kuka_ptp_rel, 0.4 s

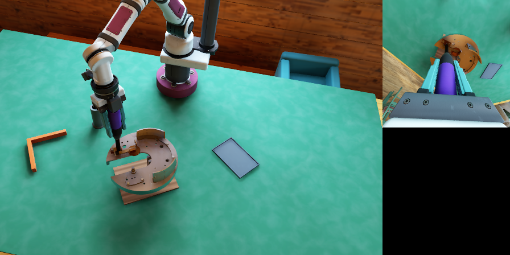R joints 15 32 77 -15 82 -92, 462 -92 230, 9 12 -99, -78 63 1, 35. Camera 1067 175 1042, -63 -6 -77, -18 98 7

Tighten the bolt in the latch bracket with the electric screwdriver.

GRIP(0.0)
